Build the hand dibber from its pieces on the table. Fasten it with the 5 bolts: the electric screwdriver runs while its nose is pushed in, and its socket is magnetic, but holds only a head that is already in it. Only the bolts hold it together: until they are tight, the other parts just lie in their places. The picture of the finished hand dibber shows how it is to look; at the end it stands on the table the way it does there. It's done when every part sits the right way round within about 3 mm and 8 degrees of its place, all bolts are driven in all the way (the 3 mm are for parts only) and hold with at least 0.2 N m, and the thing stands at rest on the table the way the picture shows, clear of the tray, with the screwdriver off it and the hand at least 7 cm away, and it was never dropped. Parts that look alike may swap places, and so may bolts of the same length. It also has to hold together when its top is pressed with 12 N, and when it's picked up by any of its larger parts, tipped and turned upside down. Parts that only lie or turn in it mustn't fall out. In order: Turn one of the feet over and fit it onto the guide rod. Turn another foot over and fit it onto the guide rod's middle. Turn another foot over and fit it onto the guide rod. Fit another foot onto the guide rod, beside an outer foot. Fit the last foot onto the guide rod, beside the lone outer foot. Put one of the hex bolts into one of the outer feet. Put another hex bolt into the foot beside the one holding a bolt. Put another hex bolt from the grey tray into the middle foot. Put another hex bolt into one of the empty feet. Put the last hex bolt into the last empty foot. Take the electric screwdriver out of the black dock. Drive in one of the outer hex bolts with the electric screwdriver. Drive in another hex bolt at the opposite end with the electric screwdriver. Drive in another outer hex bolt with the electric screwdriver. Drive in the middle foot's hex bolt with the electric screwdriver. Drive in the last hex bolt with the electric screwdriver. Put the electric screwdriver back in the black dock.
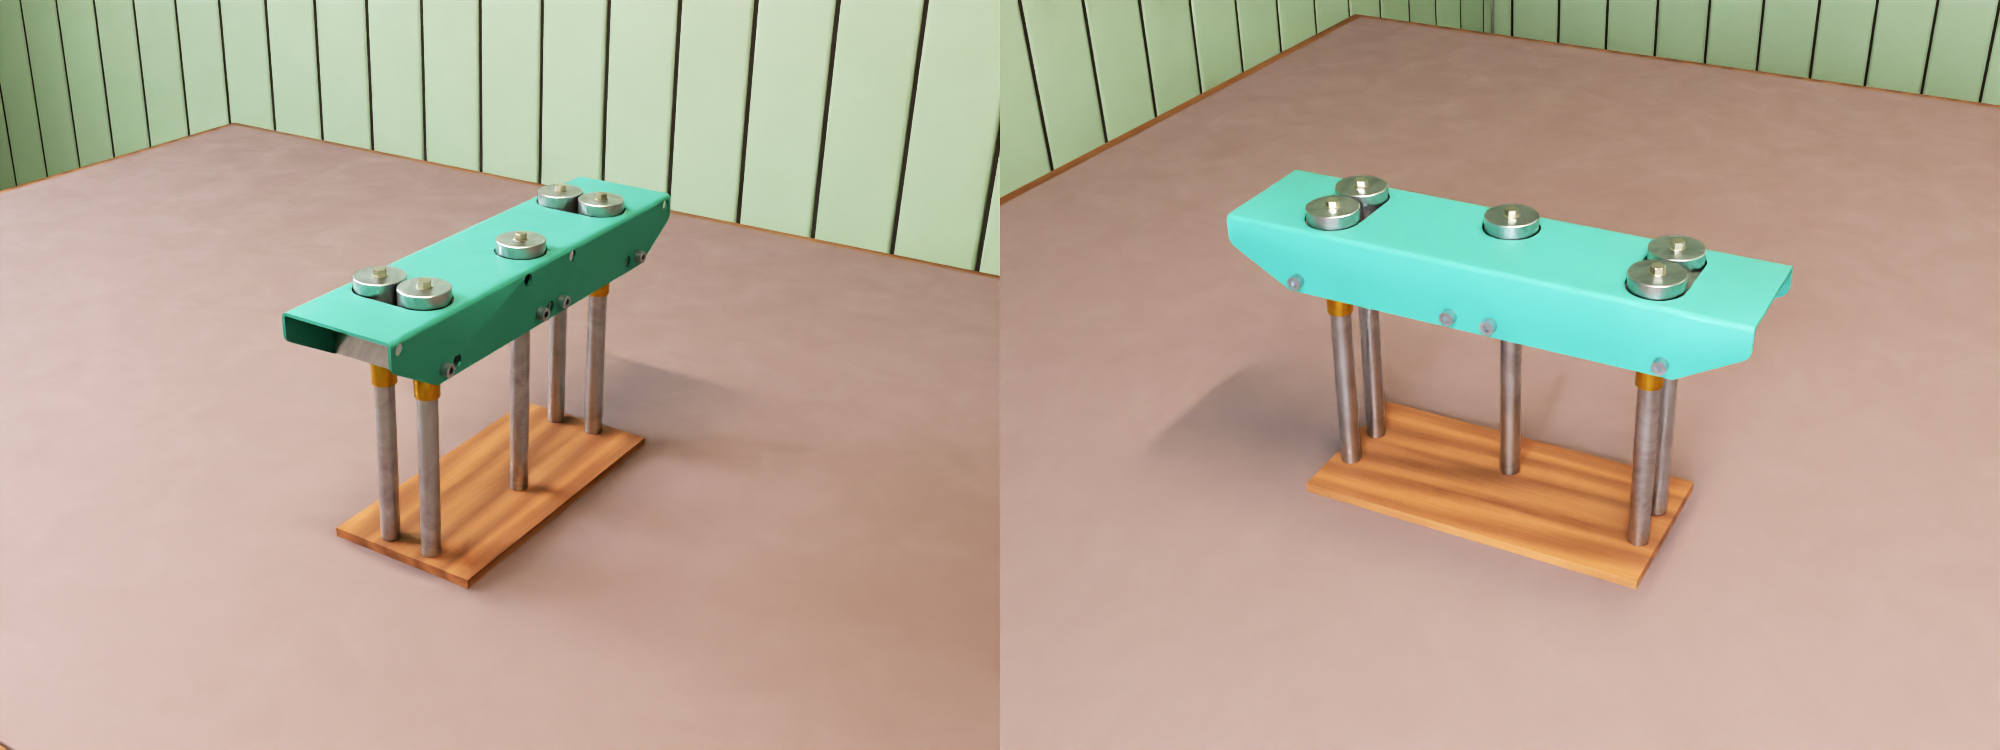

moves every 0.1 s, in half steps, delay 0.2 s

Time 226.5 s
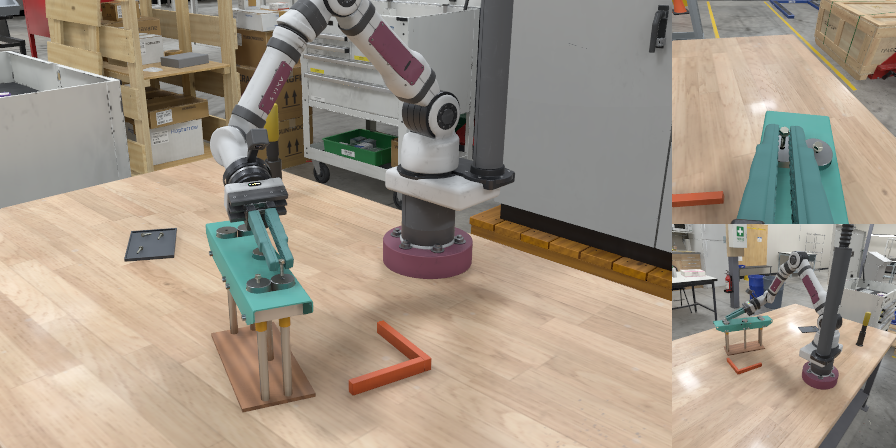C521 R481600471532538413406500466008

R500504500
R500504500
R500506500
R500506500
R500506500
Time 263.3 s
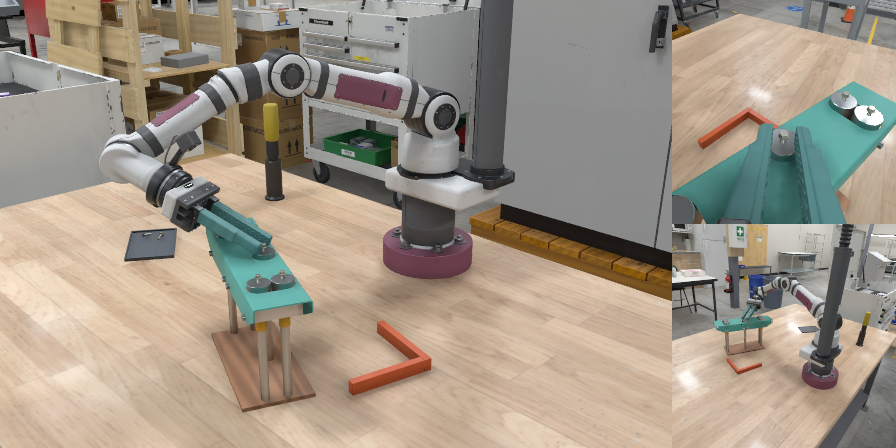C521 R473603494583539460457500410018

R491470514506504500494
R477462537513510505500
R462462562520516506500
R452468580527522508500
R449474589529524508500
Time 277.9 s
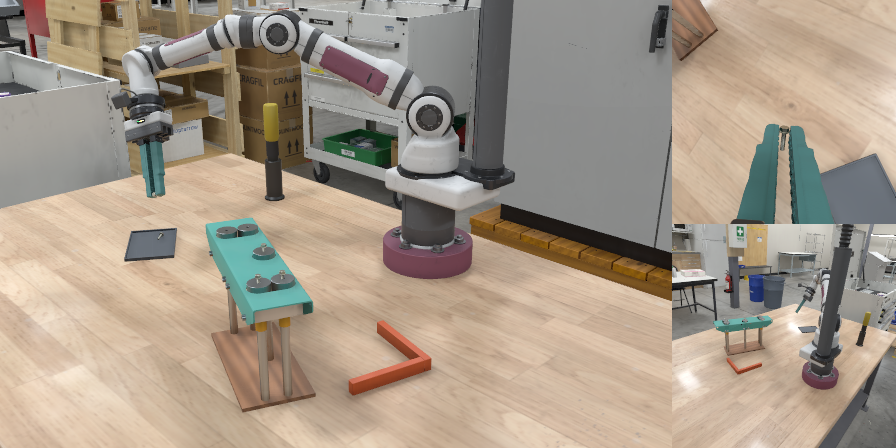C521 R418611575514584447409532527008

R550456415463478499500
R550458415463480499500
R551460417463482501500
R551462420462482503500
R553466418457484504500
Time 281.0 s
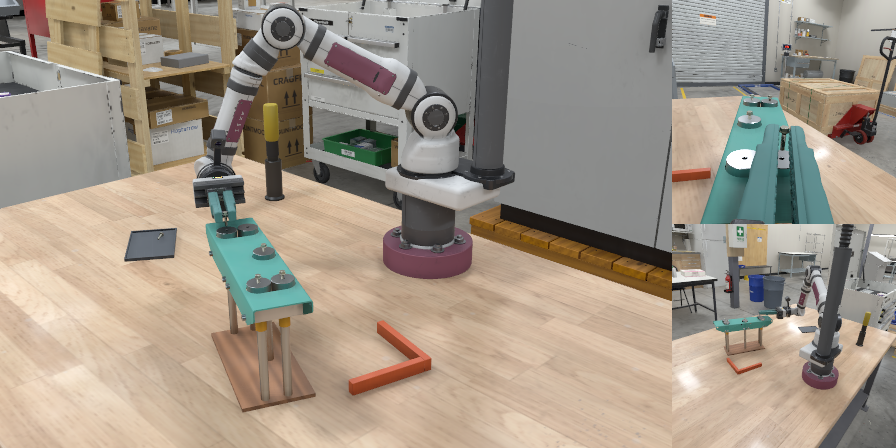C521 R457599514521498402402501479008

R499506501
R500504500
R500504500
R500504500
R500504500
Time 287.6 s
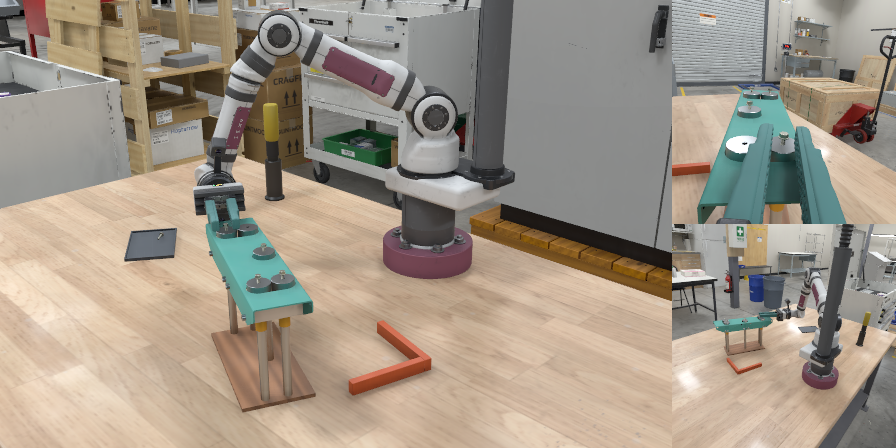C521 R457602514521498402402501479018

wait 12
R500494500499500501500
R498482504500500506500
R491470519501496516494
R477464543503492535500
R466468567504488554500
R459474579506486565500
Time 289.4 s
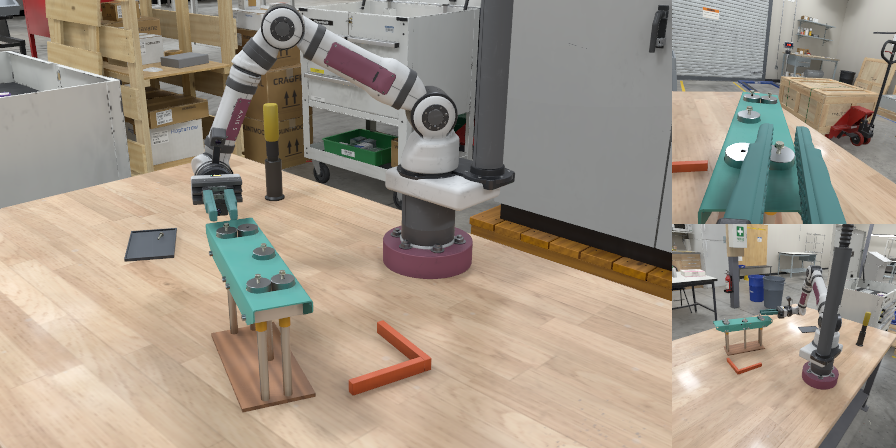C521 R456598517523500403403493477018

R456482585506484571500
R454488586506480574500
R454494586507478572500
R456500585509478571500
R456504585509476571500
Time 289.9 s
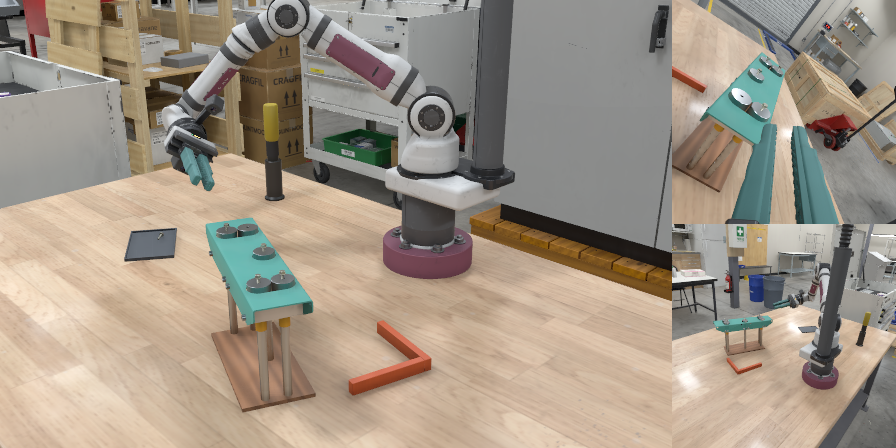C521 R445593538530521407428442463012

R454510586509472571500
R454516586510470570500
R454522586512470568500
R457526586513468564500
R459532585515466563500
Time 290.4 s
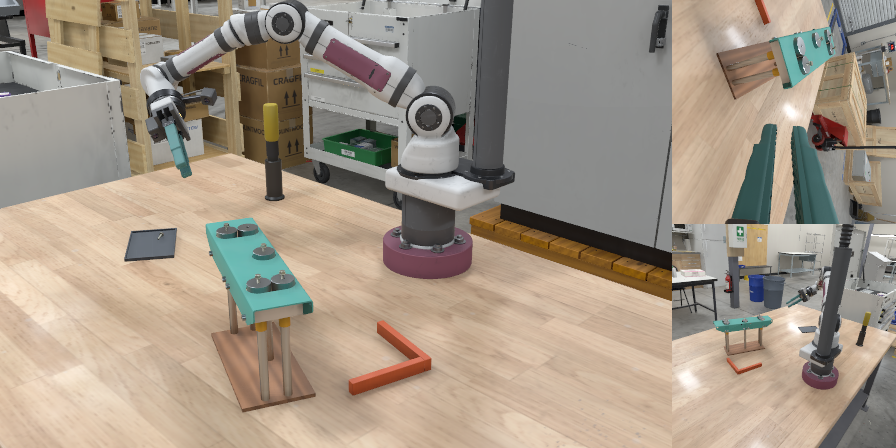C521 R433595560530547417485417447012

R460538583516466559500
R462544582518466557500
R463550581521464555500
R463552578521462552500
R463556575522462548500
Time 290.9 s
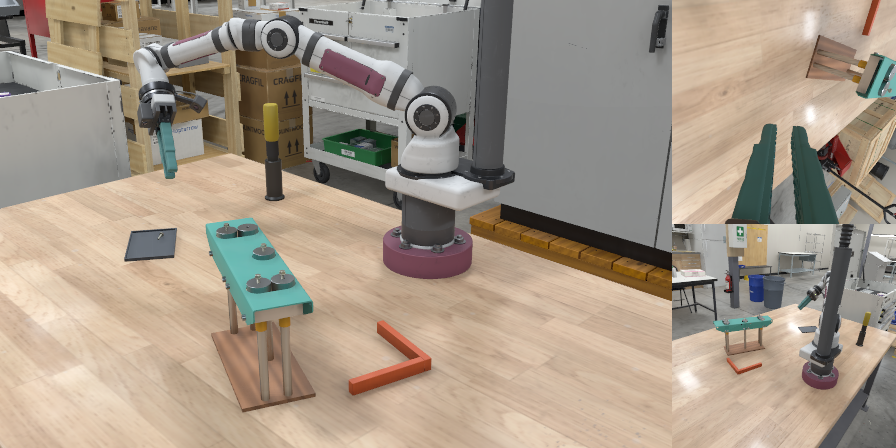C521 R423604581521571433544432442012

R465560574522464545500
R465564574524464541500
R465568571524464538500
R466570570527464535500
R468572568527464532500
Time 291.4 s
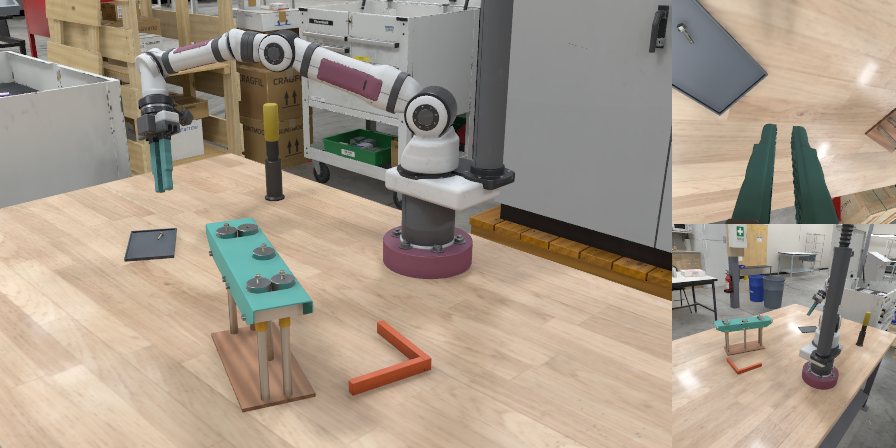C521 R415619600509588453582466454012

R471572563526466528500
R474572554523472525500
R479568542518478519500
R486554524511488512500
R495538510
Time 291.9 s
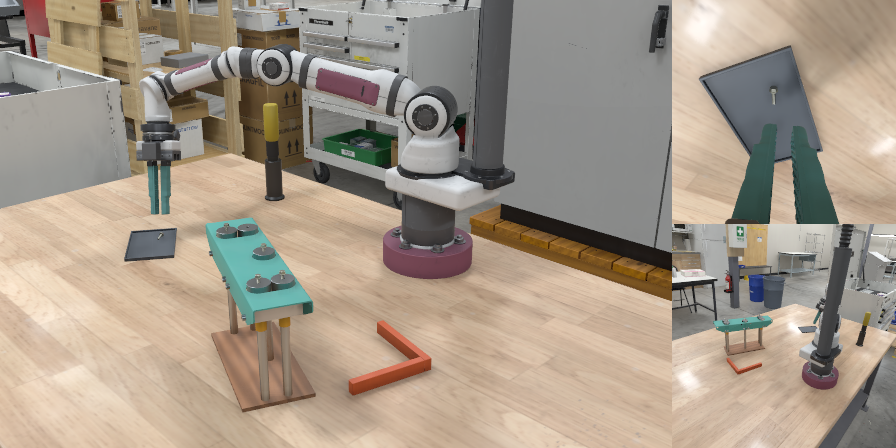C521 R408637616498596472597495477012

hold
hold
hold
hold
hold
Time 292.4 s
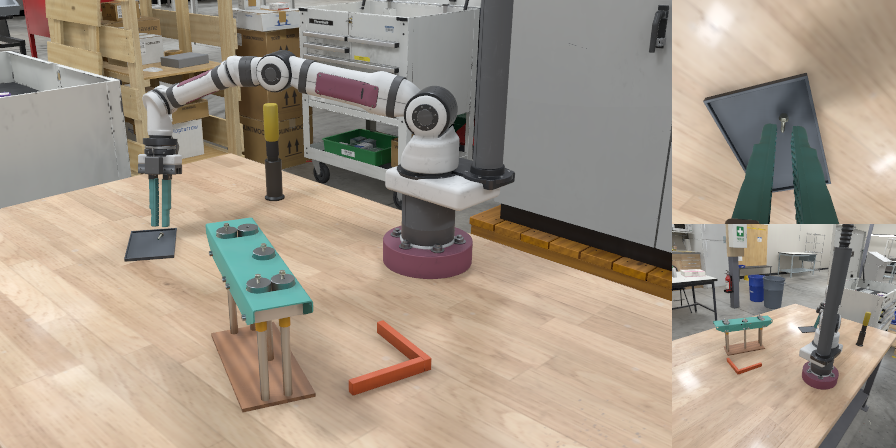C521 R407643618496597475598499480012

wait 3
R500502500
R500506500500498500500
R500508500
R500508500
R499508501
R499508501
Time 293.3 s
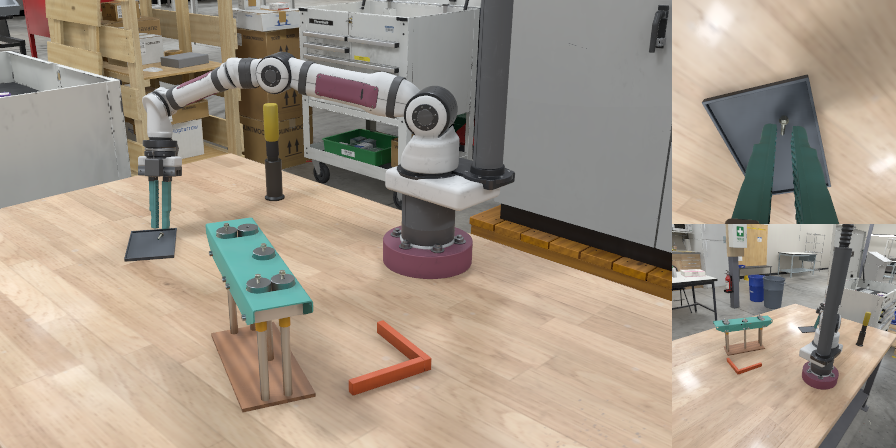C521 R407644618496597475598499481012

R500508500
R500508500
R500508500
R500508500
R500508500
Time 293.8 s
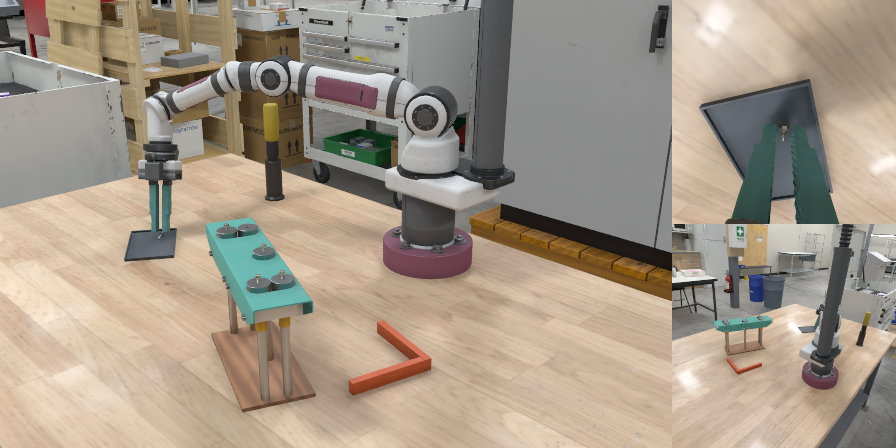C521 R407646618496597475598499481012

R500508500
R500506500
R500504500
R500504500
R499504501500498500500
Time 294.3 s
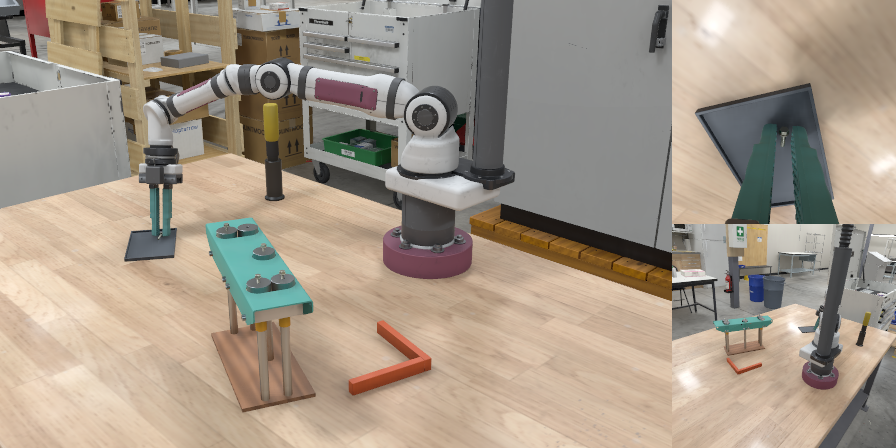C521 R407648618496597475598499481012

R500500500500500500488
hold
hold
hold
hold
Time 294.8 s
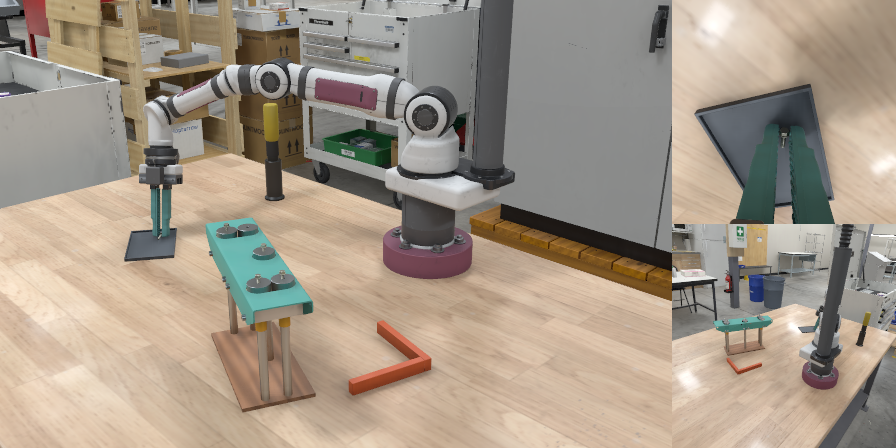C521 R407648618496597475598499481009

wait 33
R500490500
R500476497
R505458482496508496500
R510444461490518490500
R512434442488526484500
R515432428485532481500
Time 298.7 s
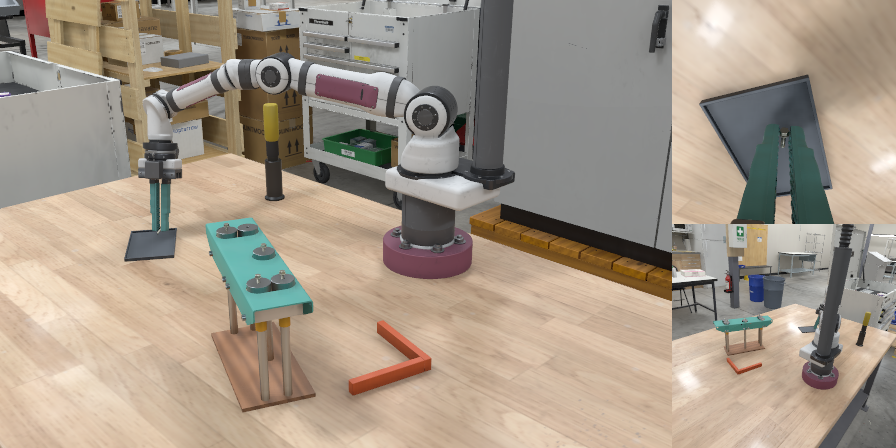C521 R407644617496597474598499479008

R518432420482536478500
R520434419481538477500
R521434417481538474500
R526436416481538471500
R529438413483540470500
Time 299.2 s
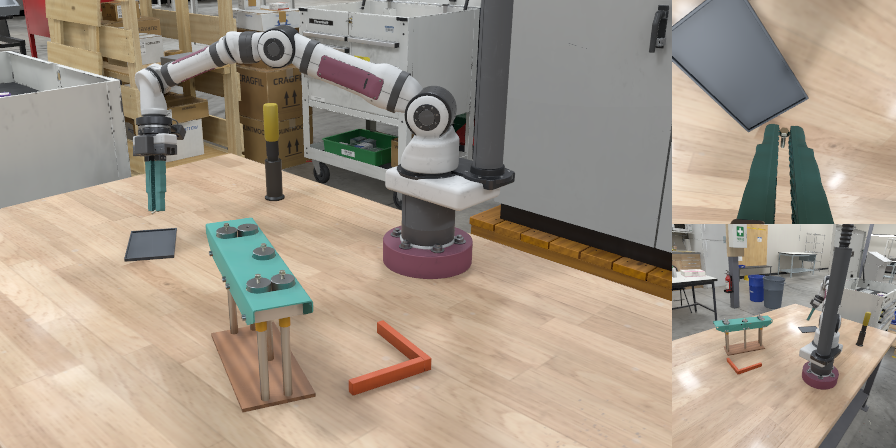C521 R411627599502593463586480453008

R531440413481540468500
R536442412481540465500
R539444412484542463500
R541448412486542458500
R544450412486542456500
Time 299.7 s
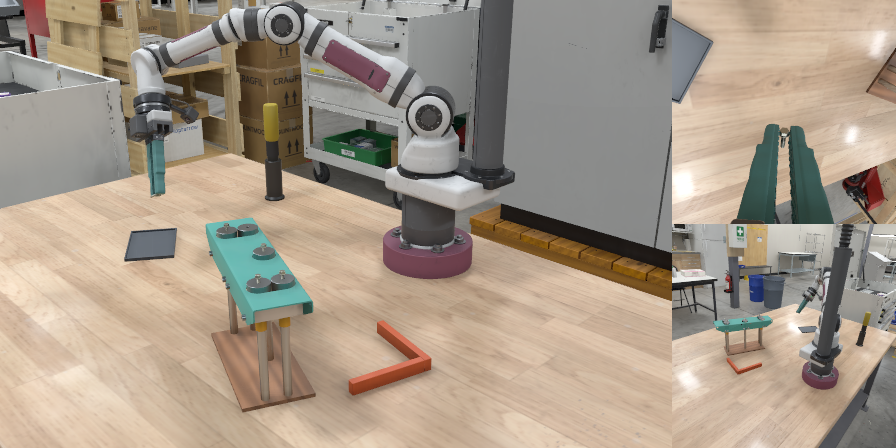C521 R418611577509585449556453432008

R549452411486542453500
R551456411488544449500
R556460413488544446500
R558464413489544442500
R561470416491542440500
